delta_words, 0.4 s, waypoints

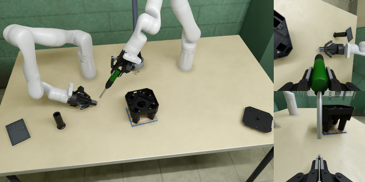R -260 1068 909, 88 47 10, 11 0 -99, 2. L -108 845 926, -51 86 -7, -85 -51 -10, 31. Camera 1121, 0 73 68, 100 1 0

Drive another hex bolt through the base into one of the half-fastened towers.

R right 0 close 2 L left 3 down 6 tipaway 0 close 10
